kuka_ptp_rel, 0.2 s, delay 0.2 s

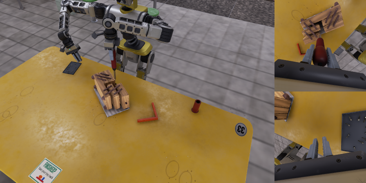R joints 89 88 -112 120 -75 56 4, 318 -284 104, 1 47 -88, 33 -84 -44, 14. L joints 112 34 -87 94 -70 103 -6, 431 127 359, 1 -1 -100, -94 -34 0, 34. Torso joints 402. Base. Camera 1148 668 1008, -60 -32 -73, -47 88 0

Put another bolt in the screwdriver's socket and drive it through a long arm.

R: PTP_REL {A1 -0.23, A2 -0.91, A3 0.02, A4 0.96, A5 -8.37, A6 3.79, A7 15.34}
R: GRIP(4.9)
L: PTP_REL {A1 -0.13, A2 1.97, A3 -1.27, A4 -1.60, A5 -0.98, A6 -0.22, A7 -3.92}
L: GRIP(0.3)
